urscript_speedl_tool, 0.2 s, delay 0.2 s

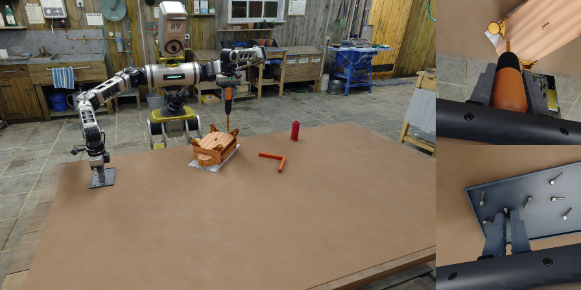R -497 629 975, 0 100 0, -27 0 96, 8. L 49 379 1294, 0 100 -1, -96 0 -28, 33. Base. Camera 1407, 0 44 90, 100 0 0

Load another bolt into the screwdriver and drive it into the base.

speedl(in_tool([0.001, 0.001, -0.003, 0.00, 0.00, 0.00]), a=5) # right
rq_move(254) # right
speedl(in_tool([0.001, 0.004, 0.013, 0.00, 0.00, 0.00]), a=5) # left
rq_move(254) # left
set_base([0.000, 0.000, 0.00])
